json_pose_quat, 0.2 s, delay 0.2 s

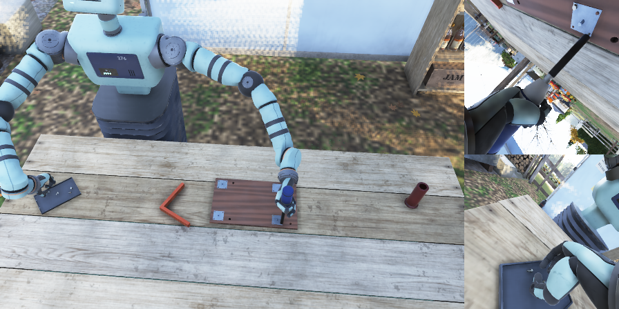R 501 -220 781, 0 0 -100, -99 15 0, 5, tips 15 27 90, 15 52 92, 5 36 62. L 616 674 914, 81 58 -8, -57 82 11, 0, tips 31 -55 85, 17 -30 60, 4 -28 60. Base. Camera 1201 517 1905, -63 -5 -77, -7 100 0
{"right": {"position": [0.501, -0.220, 0.781], "rotation": [0.002, -0.652, 0.758, 0.001], "gripper": 0.005, "thumb": [0.015, 0.027, 0.090], "index": [0.015, 0.052, 0.092], "middle": [0.005, 0.036, 0.062]}, "left": {"position": [0.616, 0.674, 0.914], "rotation": [0.634, -0.184, 0.711, 0.242], "gripper": 0.000, "thumb": [0.031, -0.055, 0.085], "index": [0.017, -0.030, 0.060], "middle": [0.004, -0.028, 0.060]}, "base": [0.000, 0.000, 0.000]}

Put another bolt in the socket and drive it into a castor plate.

{"right": {"position": [0.500, -0.220, 0.781]}, "left": {"position": [0.614, 0.674, 0.915], "thumb": [0.028, -0.062, 0.081], "index": [0.018, -0.037, 0.044], "middle": [0.005, -0.037, 0.048]}}
